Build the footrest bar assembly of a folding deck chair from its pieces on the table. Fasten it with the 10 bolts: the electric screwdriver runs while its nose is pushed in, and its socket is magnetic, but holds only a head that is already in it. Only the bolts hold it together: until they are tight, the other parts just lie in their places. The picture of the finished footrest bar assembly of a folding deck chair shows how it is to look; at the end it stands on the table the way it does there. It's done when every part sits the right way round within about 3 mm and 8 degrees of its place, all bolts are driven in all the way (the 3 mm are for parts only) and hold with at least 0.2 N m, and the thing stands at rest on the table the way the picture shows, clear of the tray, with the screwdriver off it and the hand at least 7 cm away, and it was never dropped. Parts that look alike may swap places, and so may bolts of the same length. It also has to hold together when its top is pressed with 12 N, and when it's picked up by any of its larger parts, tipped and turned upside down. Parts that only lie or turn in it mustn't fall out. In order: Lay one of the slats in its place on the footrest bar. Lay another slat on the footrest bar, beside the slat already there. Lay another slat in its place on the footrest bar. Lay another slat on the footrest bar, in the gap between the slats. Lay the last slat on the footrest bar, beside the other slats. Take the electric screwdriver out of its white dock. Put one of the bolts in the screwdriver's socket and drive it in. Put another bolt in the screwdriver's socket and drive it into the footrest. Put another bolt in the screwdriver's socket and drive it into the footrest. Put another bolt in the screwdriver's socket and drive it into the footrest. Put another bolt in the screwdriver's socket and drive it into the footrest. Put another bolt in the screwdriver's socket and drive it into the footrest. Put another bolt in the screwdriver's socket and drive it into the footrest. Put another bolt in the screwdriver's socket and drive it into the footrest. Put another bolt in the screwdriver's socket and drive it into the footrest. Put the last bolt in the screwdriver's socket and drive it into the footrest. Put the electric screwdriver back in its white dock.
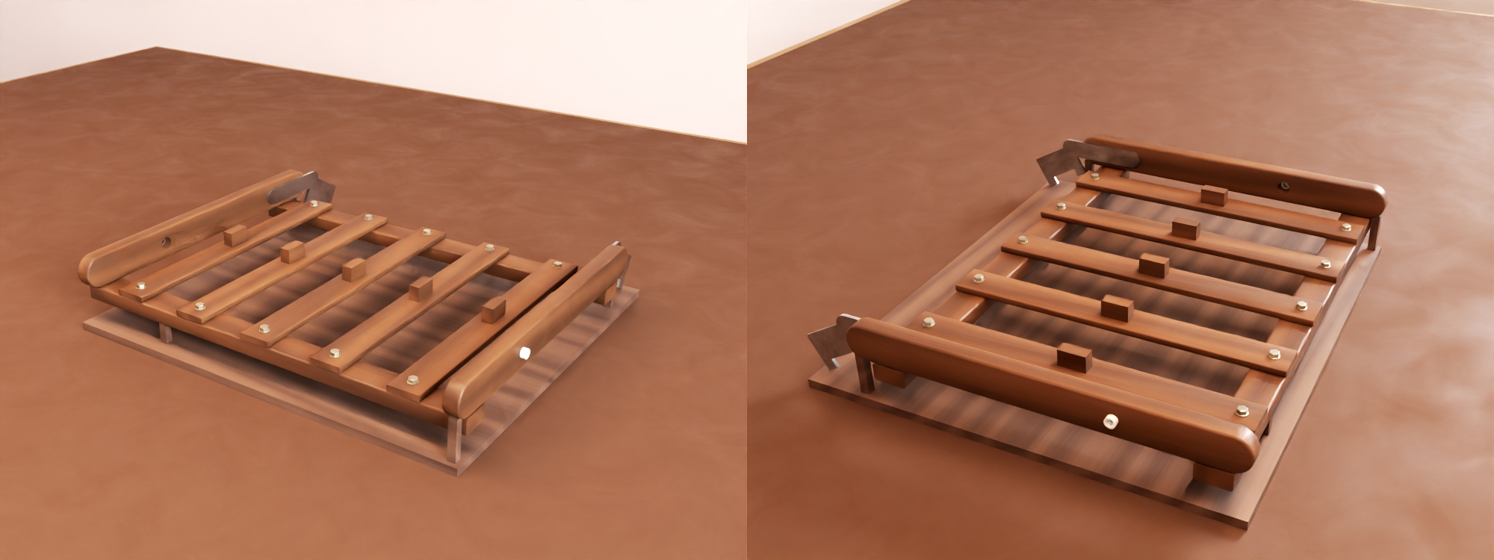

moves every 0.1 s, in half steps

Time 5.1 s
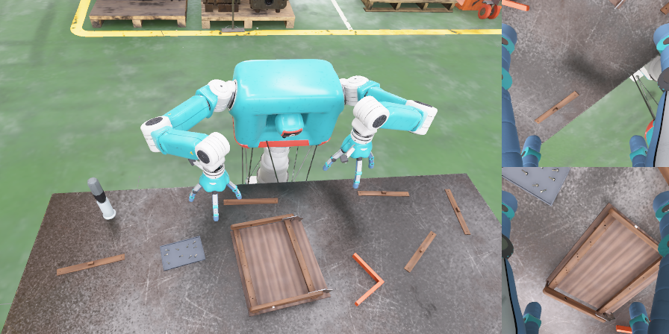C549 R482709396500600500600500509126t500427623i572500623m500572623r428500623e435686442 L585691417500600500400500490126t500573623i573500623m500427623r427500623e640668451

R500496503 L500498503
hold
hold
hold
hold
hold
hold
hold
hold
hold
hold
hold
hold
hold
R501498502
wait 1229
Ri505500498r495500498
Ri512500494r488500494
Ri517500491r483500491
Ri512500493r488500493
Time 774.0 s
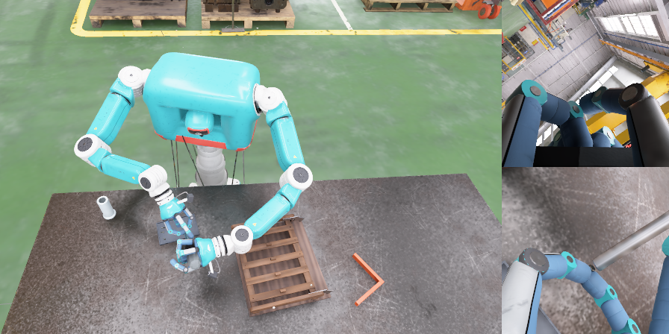C549 R456749388548571449421510439000t500496612i590500614m500504612r406500611e369720453 L453727353406501467533520408000t500503615i506500578m500489578r492500578e549722427

R500496497r502500501 Li494500441m501488440r487499438
Li497500440m501489439r486499439
R500498500r501500501 Li496500442m501489439r487499438
R500498500 Li498500441m501488440r486499439
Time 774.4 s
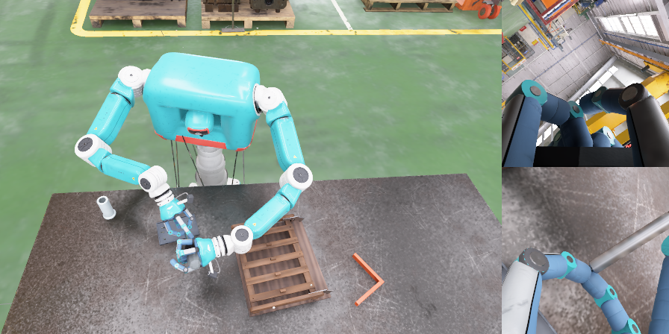C549 R456749387548571448421510439000t500496612i589500614m500504612r409500613e369720452 L453727353406501467533520408000t500503615i506500578m500489578r492500578e549722427

R500498500 Li496500442m501489439r487499438
R500496500502500499500r501500500 Li495500440m501489439r486499439
R501494502504502499500r499500499 Li498500440m501488440r487499438
R502494503504504499500r499500499 Li497500441m501489439r486499439
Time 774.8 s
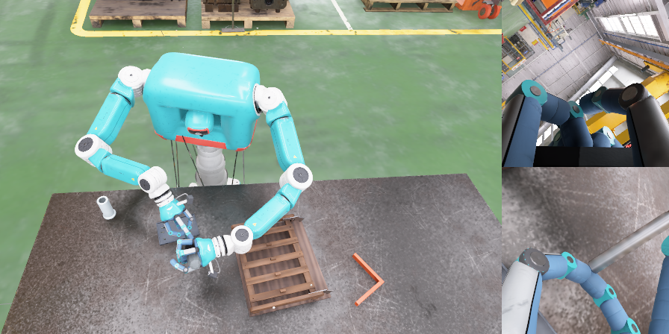C549 R456749387548572449421511440000t500497612i589500614m500503611r411500614e370719452 L453727353406501466533520408000t500503615i506500578m500489578r492500578e549722427

R502492503504504499500r501500500 Li495500440m501489439r487499438
R502492503504502499500r501500501 Li494500441m501488440r486499439
Li497500440m501489439r487499438
Li496500442m501489439r486499439
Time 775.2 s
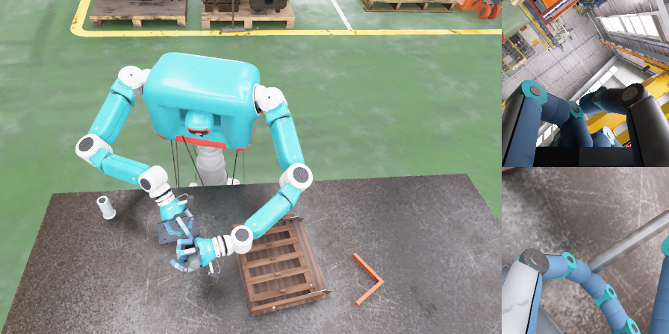C549 R457749387548573451420513442000t500497612i589500614m500503611r410500614e371719452 L453727353406501467533520408000t500503615i506500578m500489578r492500578e549721427

Li498500441m501488440r487499438
Li496500442m501489439r486499439
Li495500440m501489439r487499438
Rr500500499 Li498500440m501489439r486499439
Li497500441m501489439r487499438
Rr500500499 Li495500440m501488440r486499439
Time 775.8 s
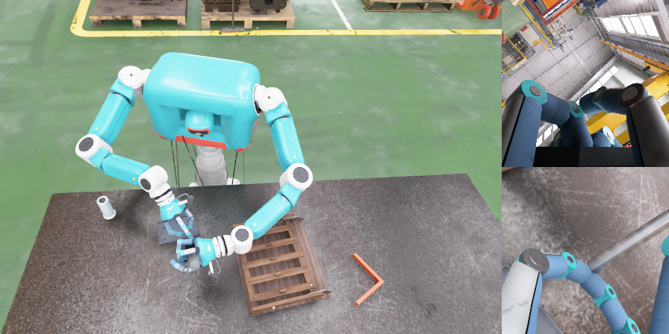C549 R457749387548573451420513442000t500497612i589500614m500503611r411500614e371719452 L453727353406501467533520408000t500503615i506500578m500489578r492500578e549721427

Li494500441m501489439r487499438
Li497500440m501489439r486499439
Li496500442m501489439r487499438
Rr499500500 Li498500441m501488440r486499439
Li496500442m501489439r487499438
Li495500440m501489439r486499439
Rr501500501 Li498500440m501489439r487499438
Li497500441m501489439r486499439
Li495500440m501488440r487499438
Li494500441m501489439r486499439
Li497500440m501489439r487499438
Li496500442m501489439r486499439
Li498500441m501489439r487499438
Li496500442m501488440r486499439
Li495500440m501488440r487499438
Li498500440m501488440r486499439
Li497500441m501488440r487499438
Li495500440m501488440r486499439
Li494500441m501489439r487499438
Li497500440m501489439r486499439
Li496500442m501489439r487499438
Li498500441m501488440r486499439
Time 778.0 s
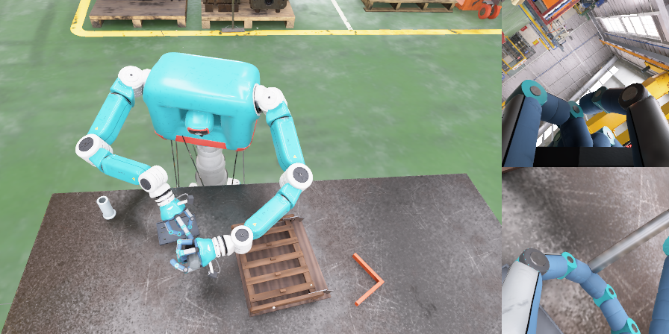C549 R457748387548573451420513442000t500497612i590500614m500503611r411500614e371719452 L453727353406501467533520408000t500503615i506500578m500489578r492500578e549721427

Li496500442m501489439r487499438
Li495500440m501489439r486499439
Li498500440m501489439r487499438
Li497500441m501489439r486499439
Li495500440m501488440r487499438
Li494500441m501489439r486499439
Li497500440m501489439r487499438
Li496500442m501489439r486499439
Li498500441m501489439r487499438
Li496500442m501488440r486499439
Li495500440m501488440r487499438
Li498500440m501488440r486499439
R501494502500502500500 Li497500441m501488440r487499438
R503494500 Li495500440m501488440r486499439
Li494500441m501489439r487499438
Li497500440m501489439r486499439
